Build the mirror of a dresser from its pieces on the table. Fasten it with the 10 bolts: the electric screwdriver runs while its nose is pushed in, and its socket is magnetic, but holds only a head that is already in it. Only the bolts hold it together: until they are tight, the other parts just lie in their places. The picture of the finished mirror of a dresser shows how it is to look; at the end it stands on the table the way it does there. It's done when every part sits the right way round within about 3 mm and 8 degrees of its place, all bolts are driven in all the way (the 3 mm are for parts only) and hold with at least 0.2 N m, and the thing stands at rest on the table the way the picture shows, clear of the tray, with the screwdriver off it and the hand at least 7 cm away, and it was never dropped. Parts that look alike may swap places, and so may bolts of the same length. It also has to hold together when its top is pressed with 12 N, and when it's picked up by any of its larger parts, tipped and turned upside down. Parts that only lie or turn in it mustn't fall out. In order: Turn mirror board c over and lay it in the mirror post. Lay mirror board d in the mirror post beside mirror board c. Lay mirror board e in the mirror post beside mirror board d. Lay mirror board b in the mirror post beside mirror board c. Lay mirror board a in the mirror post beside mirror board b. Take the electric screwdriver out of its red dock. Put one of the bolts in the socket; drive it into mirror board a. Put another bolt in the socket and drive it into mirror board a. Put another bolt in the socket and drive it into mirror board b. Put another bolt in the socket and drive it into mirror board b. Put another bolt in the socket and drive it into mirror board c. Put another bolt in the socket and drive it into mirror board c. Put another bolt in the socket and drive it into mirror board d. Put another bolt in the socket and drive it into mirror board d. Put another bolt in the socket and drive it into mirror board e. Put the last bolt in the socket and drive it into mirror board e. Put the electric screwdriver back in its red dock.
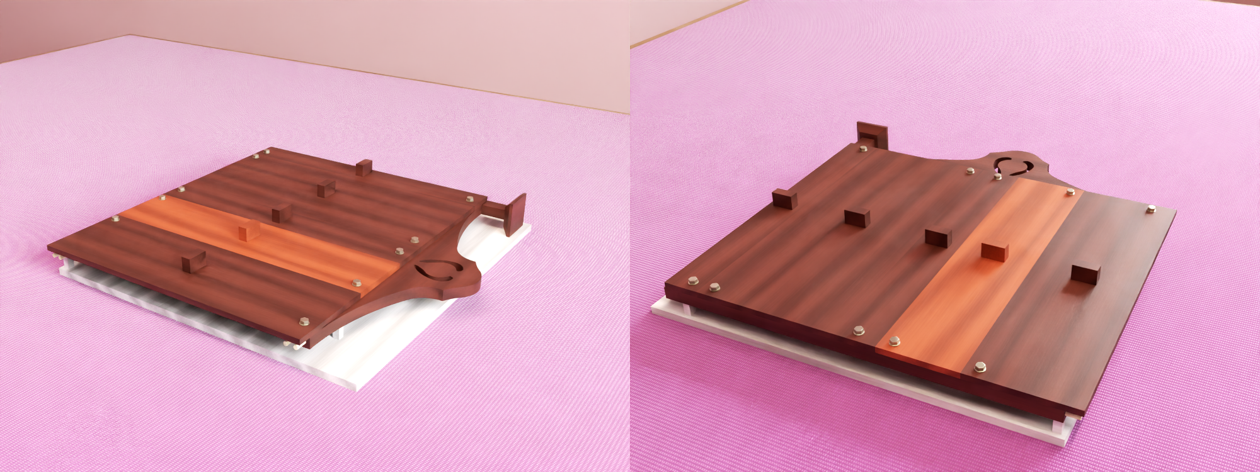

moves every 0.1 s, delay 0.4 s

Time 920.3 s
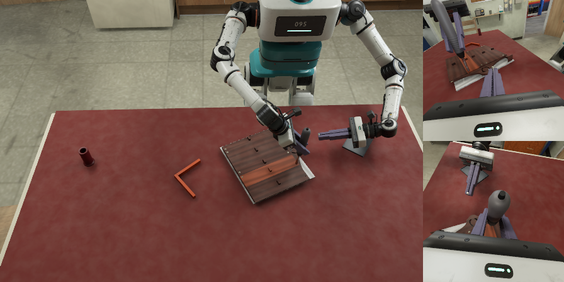C552 R585770453565576502503500400031e503710516 L605785480404529505506501600002e691752546

hold
hold
hold
hold
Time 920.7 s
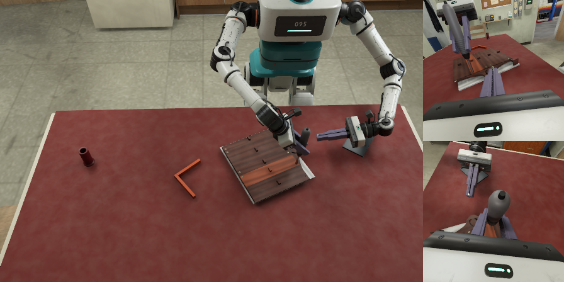C552 R585771453565576502503500400031e503710516 L603785479403524499499500600002e692754549

hold
hold
hold
hold
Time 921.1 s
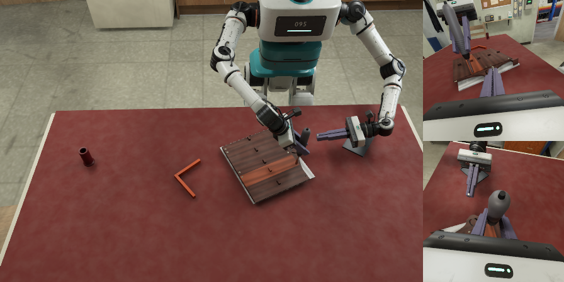C552 R585771453565576502503500400031e503710516 L603785479403524499499500600002e692754548

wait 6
R500505500
R500503500
R500500500
R500500500500499500500
R500501501500497500500
R500501501500496500500
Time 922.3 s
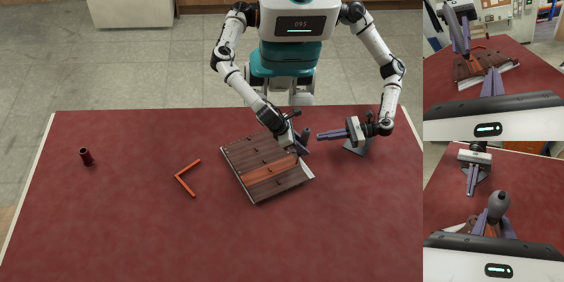C552 R585771453565576502503500400031e503710516 L603785479403524499499500600002e692754548

R500501501500496500500
R500500501500497500500
R500498501500498500500
R500494500
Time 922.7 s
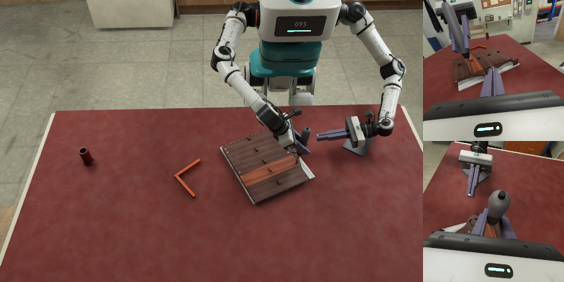C552 R585770453565576504506500400031e504710516 L603785479403524499499500600002e692754548

R500490500
R500485500
R500485500
R500490500
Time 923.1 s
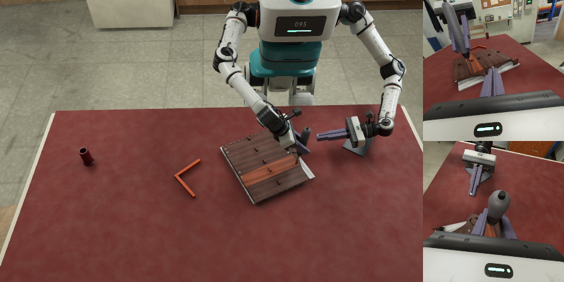C552 R585770453565576507510500401031e506711515 L603785478403524499499500600002e692754548

R500495500
hold
hold
hold
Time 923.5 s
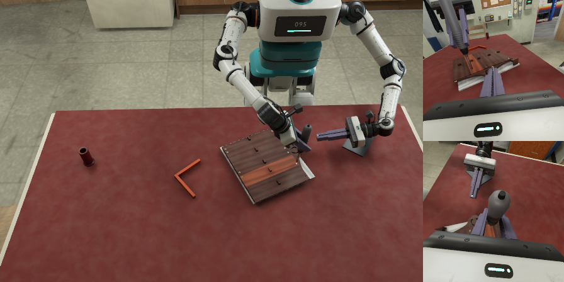C552 R585765453564576507510500401031e506708515 L603785478403524499499500600002e692754548

hold
hold
hold
hold
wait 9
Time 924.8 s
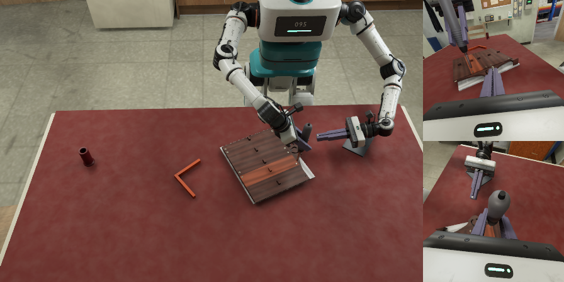C552 R585764453565576507510500401031e506708515 L603785478403524499499500600002e692754548

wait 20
R500497501
R501492502
R503485504500499500500
R507479509500497500500
R513476516500492500500
R521478526500485500500
R527482533500479500500
R528486535500475500500
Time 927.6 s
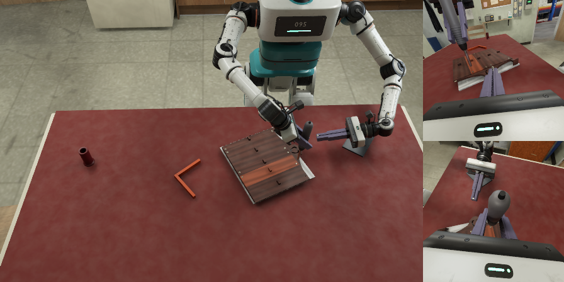C552 R586761454565576507511500401031e506706516 L603785478403524499499500600002e692754548

R527489534500476500500
R524493530500481499500
R520496524500487499500 L500500500
R514499517500494500500
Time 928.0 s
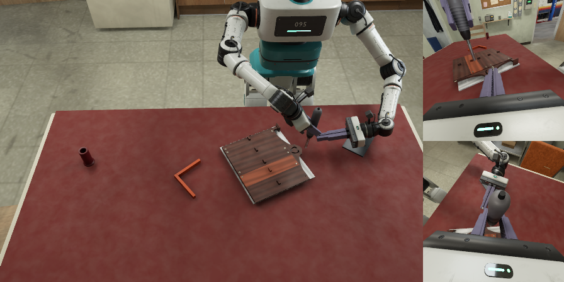C552 R593753463562576518527500404031e512702515 L603785478403524499499500600002e692754548

R509500510
R503500504
hold
hold
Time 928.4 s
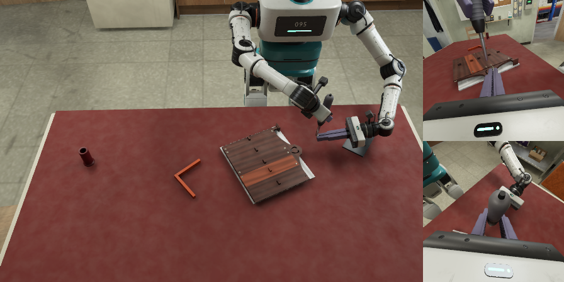C552 R604749477554576537557499418031e524702514 L603785478403524499499500600002e692754548

hold
hold
hold
hold
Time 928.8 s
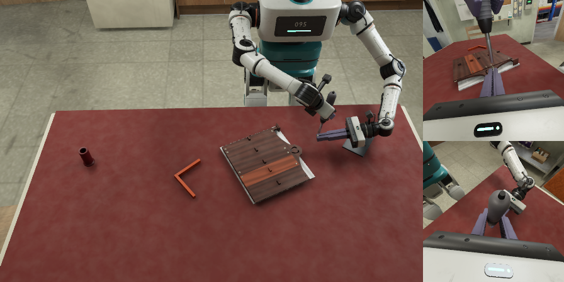C552 R607749480553576538559500419031e524701514 L603785478403524499499500600002e692754548

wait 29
R500500500
R500501500
R499503499
R499503499
R500503500
R500504500
R499504500
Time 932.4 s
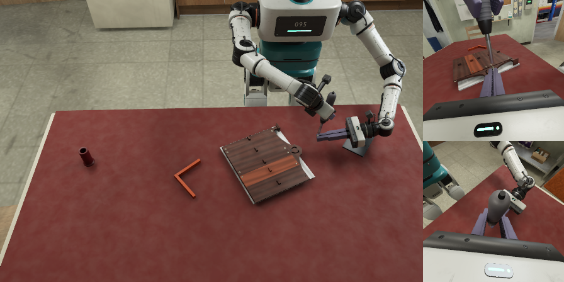C552 R607749480553576538559500419031e524702514 L603785478403524499499500600002e692754548

R499502500
R500501500
R500501500
R500501500
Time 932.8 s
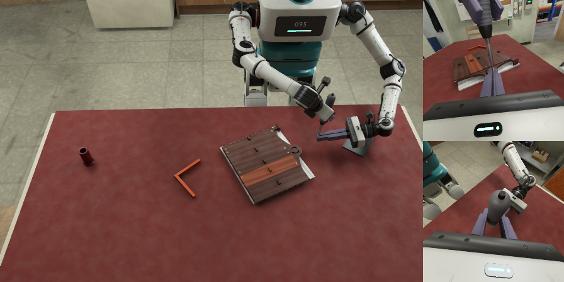C552 R607752480553576538559500419031e524703514 L603785478403524499499500600002e692754548

hold
R500500500
R500501500
hold
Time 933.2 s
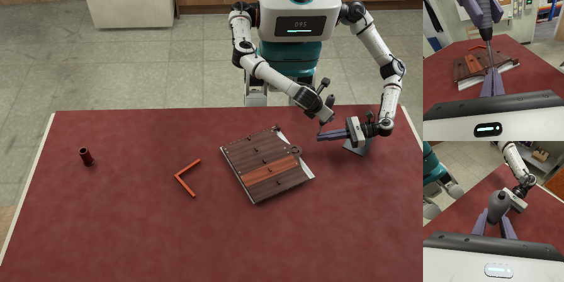C552 R607753480553576538559500419031e524703514 L603785478403524499499500600002e692754548

L500499500
hold
hold
hold
